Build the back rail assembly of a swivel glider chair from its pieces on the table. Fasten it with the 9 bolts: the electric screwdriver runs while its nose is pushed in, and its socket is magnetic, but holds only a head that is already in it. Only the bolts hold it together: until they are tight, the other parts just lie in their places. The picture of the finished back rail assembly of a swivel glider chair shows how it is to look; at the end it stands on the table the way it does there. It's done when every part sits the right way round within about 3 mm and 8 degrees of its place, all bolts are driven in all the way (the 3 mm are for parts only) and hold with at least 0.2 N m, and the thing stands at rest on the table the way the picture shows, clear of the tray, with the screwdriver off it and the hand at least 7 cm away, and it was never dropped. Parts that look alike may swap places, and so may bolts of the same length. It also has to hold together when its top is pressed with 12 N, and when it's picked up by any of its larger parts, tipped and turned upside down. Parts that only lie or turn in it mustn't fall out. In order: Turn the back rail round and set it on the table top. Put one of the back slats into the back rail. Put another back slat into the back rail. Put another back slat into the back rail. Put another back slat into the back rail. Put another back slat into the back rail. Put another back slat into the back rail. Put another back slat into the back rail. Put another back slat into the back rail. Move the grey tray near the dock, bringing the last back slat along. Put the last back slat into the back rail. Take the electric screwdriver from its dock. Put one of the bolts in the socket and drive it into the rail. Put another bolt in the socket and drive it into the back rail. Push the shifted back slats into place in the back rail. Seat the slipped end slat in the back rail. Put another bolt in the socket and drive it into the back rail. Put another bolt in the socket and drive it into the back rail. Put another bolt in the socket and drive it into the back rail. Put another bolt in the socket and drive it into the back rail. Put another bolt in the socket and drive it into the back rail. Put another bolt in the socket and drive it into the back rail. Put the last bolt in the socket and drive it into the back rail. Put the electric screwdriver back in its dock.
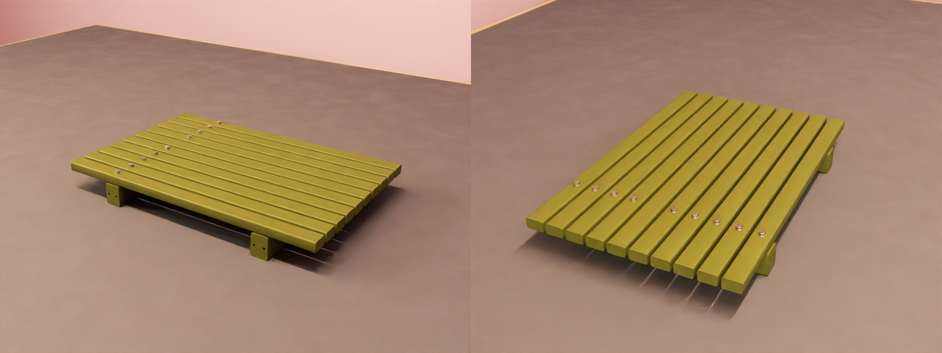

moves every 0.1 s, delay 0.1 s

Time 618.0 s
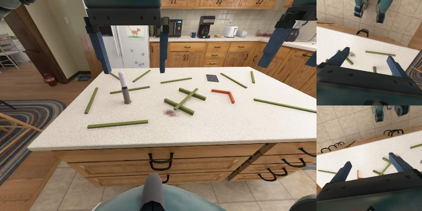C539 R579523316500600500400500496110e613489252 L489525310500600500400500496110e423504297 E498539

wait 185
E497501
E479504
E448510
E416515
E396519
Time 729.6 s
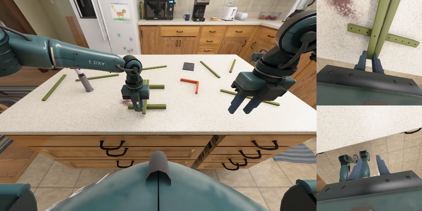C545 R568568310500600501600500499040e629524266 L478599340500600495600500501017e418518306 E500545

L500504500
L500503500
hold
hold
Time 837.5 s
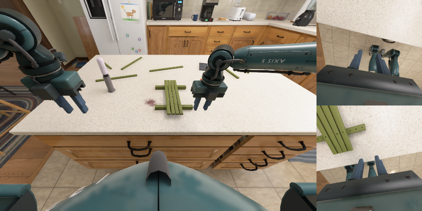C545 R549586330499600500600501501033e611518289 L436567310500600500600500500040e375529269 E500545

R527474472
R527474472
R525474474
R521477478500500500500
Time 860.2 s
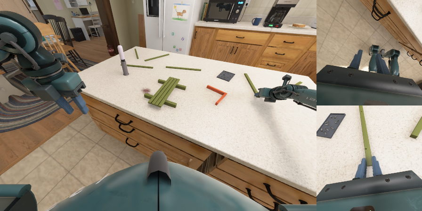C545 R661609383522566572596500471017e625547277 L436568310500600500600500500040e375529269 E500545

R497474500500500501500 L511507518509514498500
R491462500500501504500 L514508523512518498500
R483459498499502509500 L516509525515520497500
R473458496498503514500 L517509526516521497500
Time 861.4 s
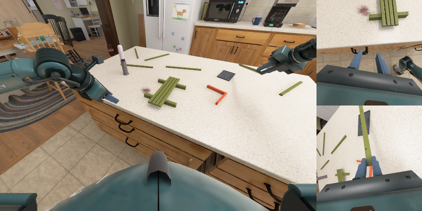C545 R627564378485578560577548457017e628528271 L456579341532583546567514427040e377539274 E500545

R453471493490501523500 L519510524515521497500
R450468494490501523500 L519508524515521497500
R449471492489500523500 L517508522514520497500
R447474491488498524500 L515507518512516497500e505506508
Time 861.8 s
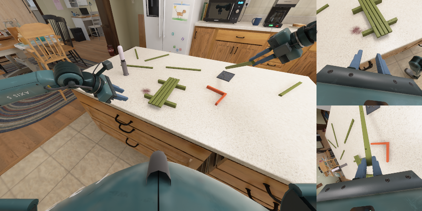C545 R609552375462577551559562449017e625526274 L464582350548572550546528416040e378542276 E500545

R446476490487497524500e490495512 L510504513509511498500
R446479489486496523500 L504501507
R446481488485495523500
R445485489484493523500 L500500500
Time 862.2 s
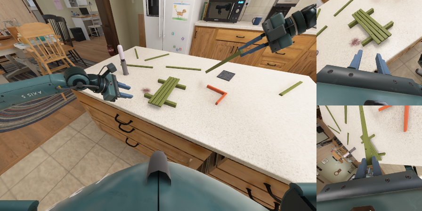C545 R586541371435568534538568438017e621523279 L468583356558565550532538413040e379543279 E500545

R444489489483492522500 L500500500500500500500
R444493489483490521500
R445497488482489520500
R446502488482488519500
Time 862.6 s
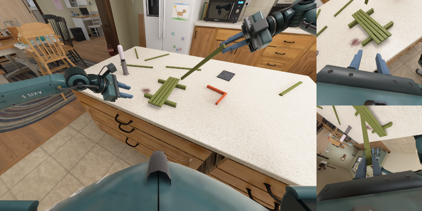C545 R558536365411545506524559423017e614528290 L468583356558564550531538413040e379543279 E500545

R447508488483487518500e480516522
R449513490484487516500
R454514492485488514500
R463512493488489512500
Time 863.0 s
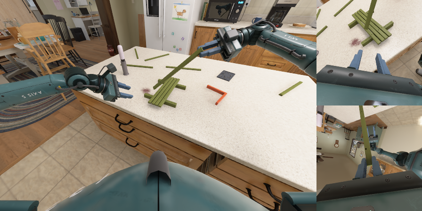C545 R536540360404519480527545415017e604536300 L468583356558565550532538413040e379543279 E500545

R476507495492493508500
R489503497496497504500
hold
hold
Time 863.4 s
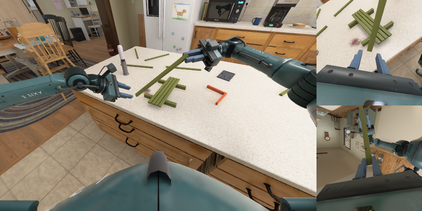C545 R527542358405507470531538413017e599540303 L468583356558565550532538413040e379543279 E500545

R500500500
hold
B501501495
B502505481
B504509463
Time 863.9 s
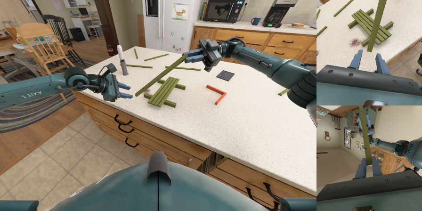C545 R527542358405507470531539413017e599540303 L468583356558565550532538413040e379543279 E500545

B505512450
B506514444
B506513447
B505510459
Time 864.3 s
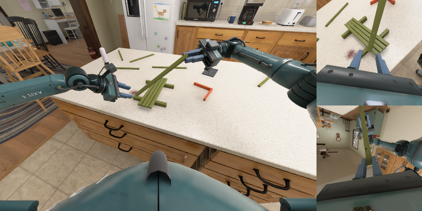C545 R527542359405507470530539413017e600540303 L468583356558565550532538413040e379543279 E500545

B503505478
hold
hold
hold
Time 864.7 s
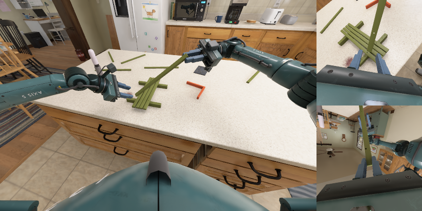C545 R527542358405507470530539413017e600540302 L468583356558565550532538413040e379543279 E500545

hold
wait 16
L500500500500500500503
L505504503
L510510507500501500493
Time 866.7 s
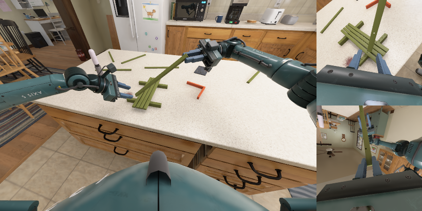C545 R527542359405507470530539413017e600540303 L469583356558564550532538413043e380544280 E500545

L513513510
L513512510501501499492
L511511509
L508510507
